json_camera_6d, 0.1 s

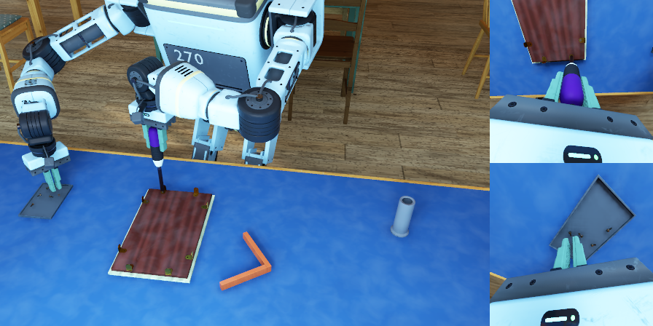R -551 66 1349, 0 81 58, -73 40 -55, 7. L -238 -50 1257, 1 80 60, -91 -25 34, 32. Base. Camera 878, 0 -81 -59
{"right": {"position": [-0.551, 0.066, 1.349], "rotation": [0.679, 0.423, -0.599, -0.734, 0.396, -0.552], "gripper": 0.007}, "left": {"position": [-0.238, -0.050, 1.257], "rotation": [-0.420, 0.543, -0.727, -0.908, -0.246, 0.340], "gripper": 0.032}, "base": [0.000, 0.000, 0.000]}

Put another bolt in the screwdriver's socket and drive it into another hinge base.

{"right": {"position": [-0.551, 0.066, 1.349], "rotation": [0.679, 0.424, -0.599, -0.734, 0.397, -0.551], "gripper": 0.009}, "left": {"position": [-0.236, -0.049, 1.257], "rotation": [-0.420, 0.543, -0.727, -0.908, -0.246, 0.340], "gripper": 0.000}, "base": [0.000, 0.000, 0.000]}
